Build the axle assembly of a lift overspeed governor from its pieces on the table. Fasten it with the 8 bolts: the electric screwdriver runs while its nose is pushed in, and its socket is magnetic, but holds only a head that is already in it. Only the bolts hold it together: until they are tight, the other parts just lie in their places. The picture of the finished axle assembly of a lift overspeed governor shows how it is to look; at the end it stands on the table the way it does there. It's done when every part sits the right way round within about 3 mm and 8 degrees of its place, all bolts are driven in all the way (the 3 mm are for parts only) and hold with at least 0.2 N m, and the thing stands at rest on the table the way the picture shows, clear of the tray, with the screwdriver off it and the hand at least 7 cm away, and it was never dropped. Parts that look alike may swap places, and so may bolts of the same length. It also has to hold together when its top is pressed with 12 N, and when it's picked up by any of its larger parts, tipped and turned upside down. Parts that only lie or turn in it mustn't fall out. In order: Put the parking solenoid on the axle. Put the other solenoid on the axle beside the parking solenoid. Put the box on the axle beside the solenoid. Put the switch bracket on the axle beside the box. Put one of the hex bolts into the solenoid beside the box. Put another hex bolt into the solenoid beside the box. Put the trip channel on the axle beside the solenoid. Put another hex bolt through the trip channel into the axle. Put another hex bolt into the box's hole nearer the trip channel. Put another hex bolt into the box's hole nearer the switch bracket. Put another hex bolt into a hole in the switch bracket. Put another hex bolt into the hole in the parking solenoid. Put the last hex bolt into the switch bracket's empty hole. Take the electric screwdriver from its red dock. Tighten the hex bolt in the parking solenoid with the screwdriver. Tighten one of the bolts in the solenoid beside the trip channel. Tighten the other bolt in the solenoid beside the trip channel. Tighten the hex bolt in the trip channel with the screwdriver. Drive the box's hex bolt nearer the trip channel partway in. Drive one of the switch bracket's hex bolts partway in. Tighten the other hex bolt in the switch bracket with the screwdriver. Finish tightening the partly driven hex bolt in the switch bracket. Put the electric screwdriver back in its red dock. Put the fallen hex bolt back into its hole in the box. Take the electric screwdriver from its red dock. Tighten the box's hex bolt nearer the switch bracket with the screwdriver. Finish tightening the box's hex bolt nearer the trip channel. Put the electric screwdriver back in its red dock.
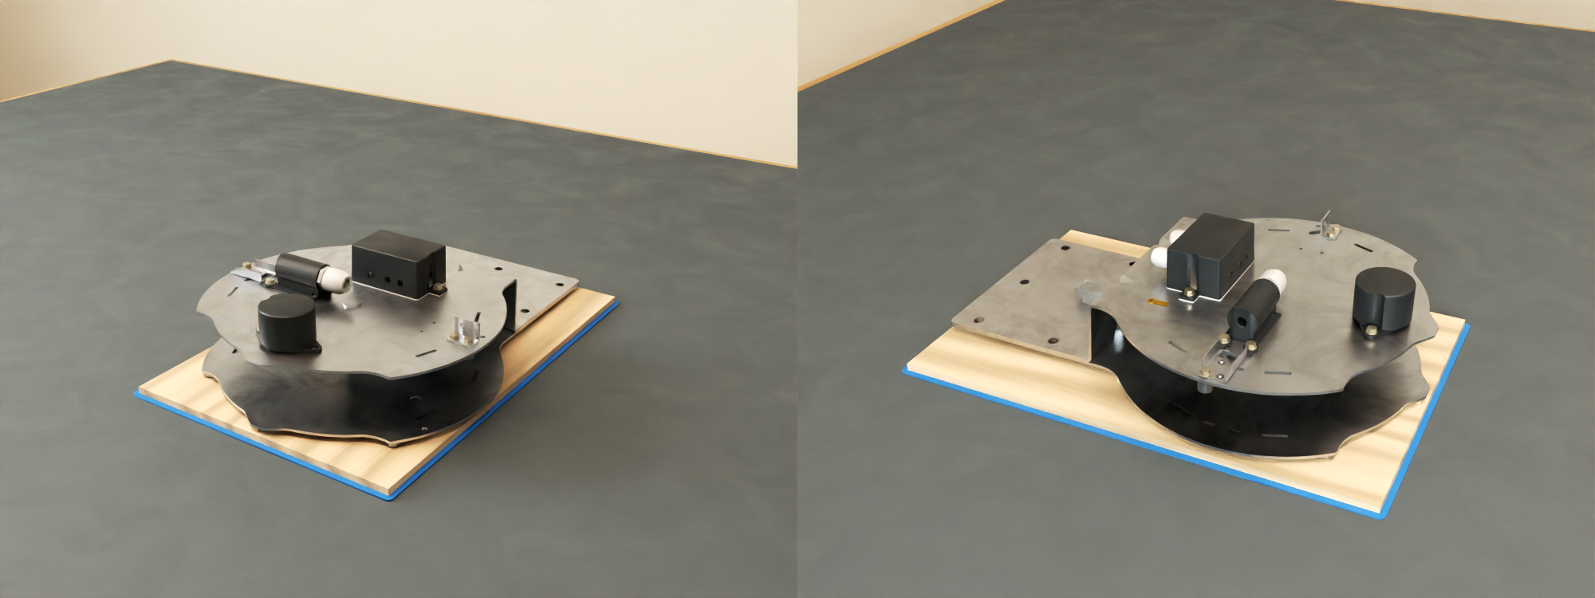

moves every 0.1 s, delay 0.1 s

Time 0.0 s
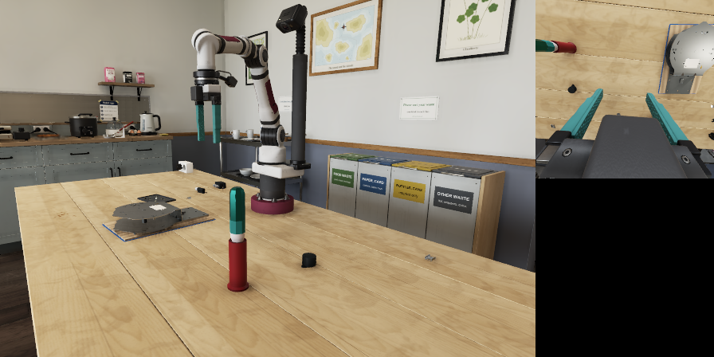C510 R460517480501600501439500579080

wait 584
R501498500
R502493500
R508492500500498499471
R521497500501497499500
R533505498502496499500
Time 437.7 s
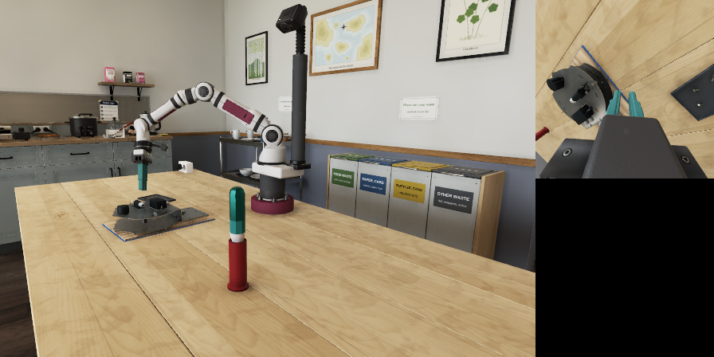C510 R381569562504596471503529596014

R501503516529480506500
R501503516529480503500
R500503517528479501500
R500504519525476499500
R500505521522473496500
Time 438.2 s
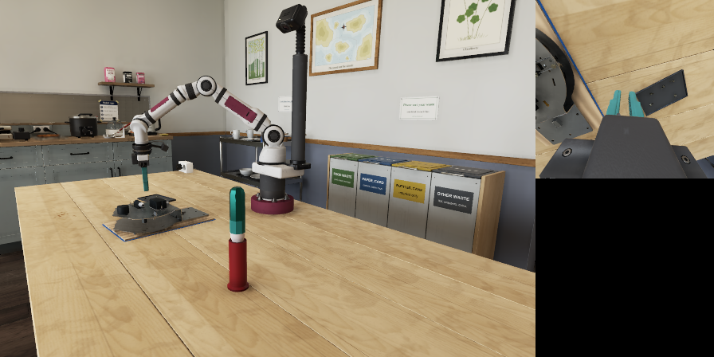C510 R382572571497598520463480591014

R500505522521473493500
R500506523522474492500
R501507522522474490500
R501507521522475488500
R501507520523477486500
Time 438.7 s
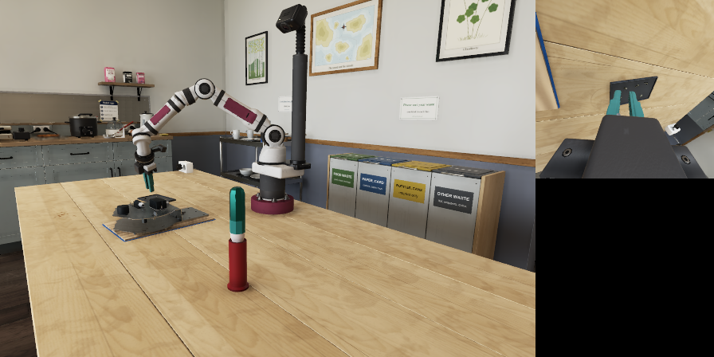C510 R382574583490586550426460554014

R501508519524479485500
R501510518524480484500
R501511516523481483500
R501512514523483482500
R500513511521486483500
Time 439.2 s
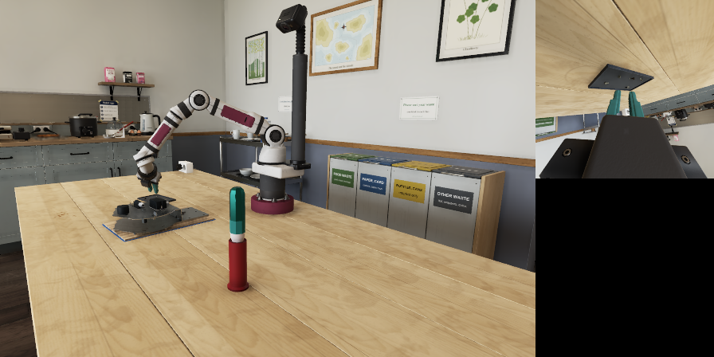C510 R382578594484561577403476499014

R501514507517490486500
R501514504511493490500
R500512502
R500508500
hold
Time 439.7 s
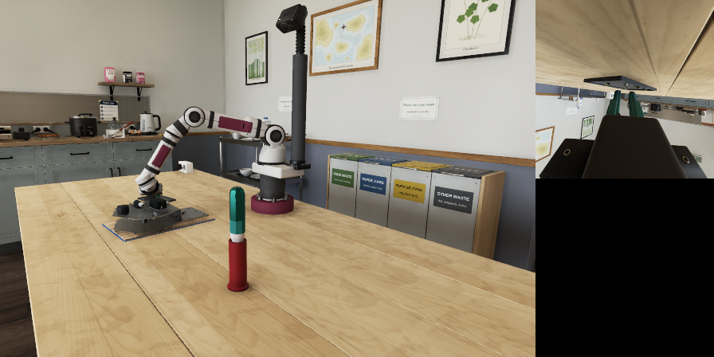C510 R382584598482544588402501479014

R500501500500500500500
R500500500
hold
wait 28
R500502500500499500500
R500504500
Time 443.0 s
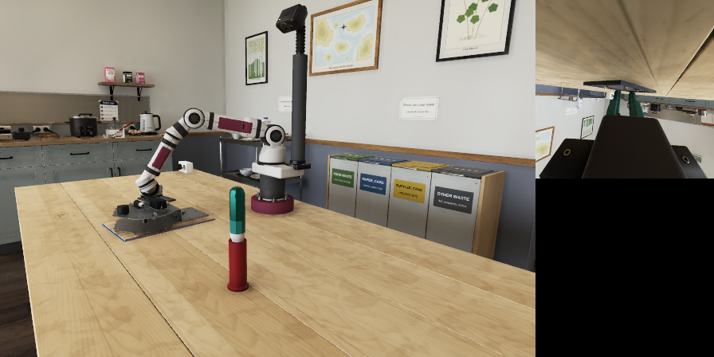C510 R382585598482544588402500479014

R500504500500499500500
R500503500
R500502500
hold
hold
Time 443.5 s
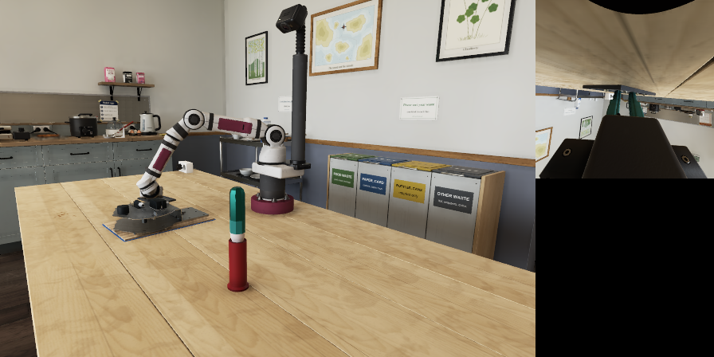C510 R382587598480544588402500478014

R500500500500500500495
hold
R500500500500500500495
R500500500500500500504
R500500500500500500504
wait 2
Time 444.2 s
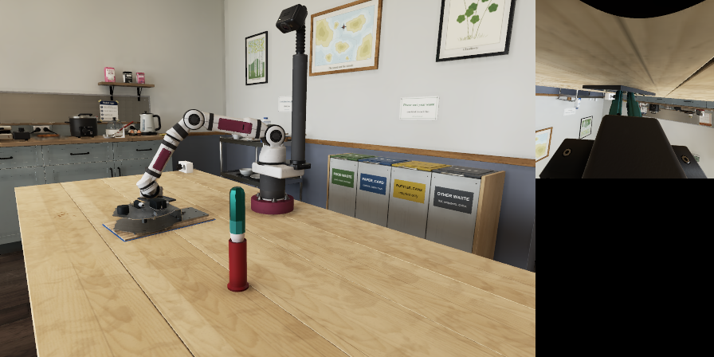C510 R382587598480544588402500478008

R500500500500500500504
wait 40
R500499500
R500494500
R501488499499499499500
R503480493493497496500
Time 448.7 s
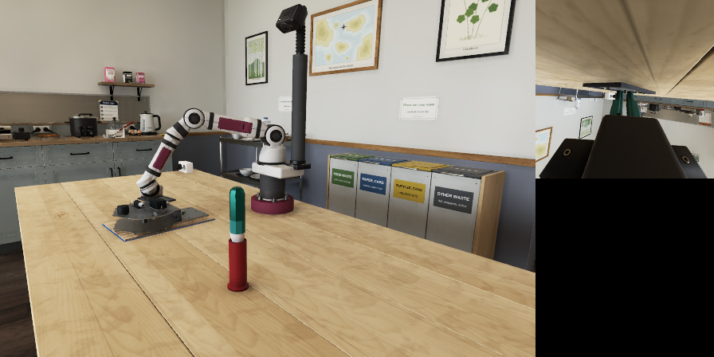C510 R382585598480544587403500478006

R505475484486495493500
R509473471479494489500
R513475460475492486500
R513481454474492485500
R513486452474492485500
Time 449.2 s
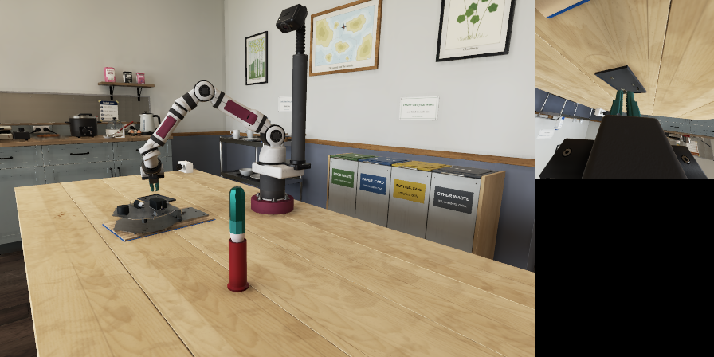C510 R386573585481573566407507465006

R512488451474492486500
R512490451474492487500
R512493450474492486500
R514495451474491486500
R516497450472491485500
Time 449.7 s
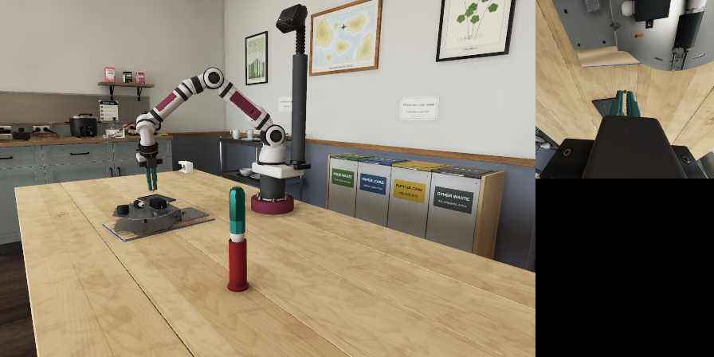C510 R393568559496597525415510448006

R515499452472491485500
R512503459473492486500
R510507469477493489500
R506512481485495493500
R503515490492498497500
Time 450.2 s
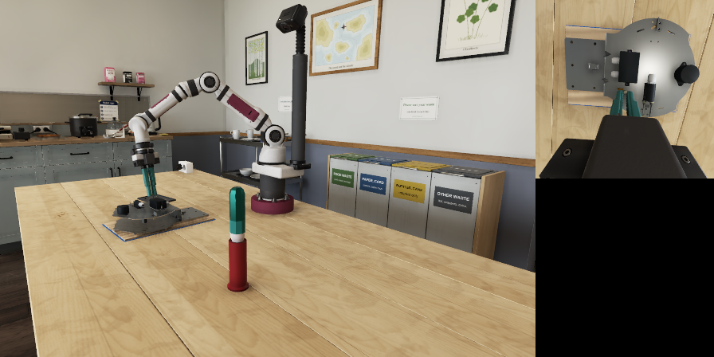C510 R399570539517597483426502433006

R502512496496499499500
R502507499
hold
hold
R500500500
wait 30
R500501500
R500502500
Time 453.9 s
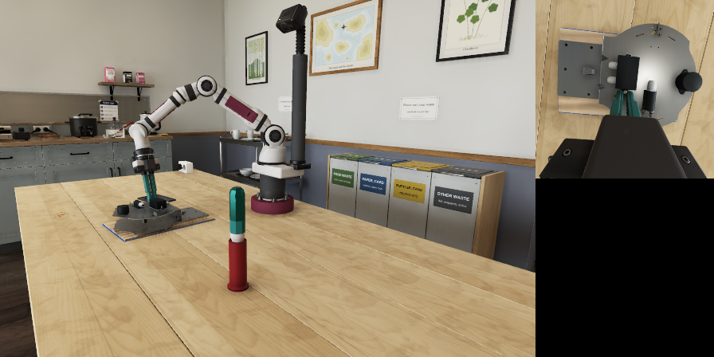C510 R400574538519596479427500432006

R500502500
R500502500
hold
hold
hold
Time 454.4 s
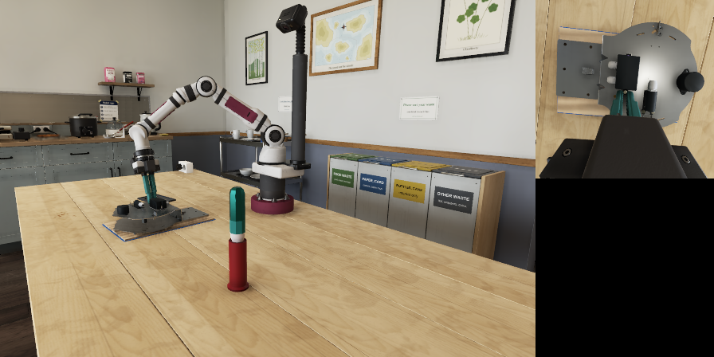C510 R400575538519596479427500432006

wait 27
R500500499
hold
hold
hold
hold
hold
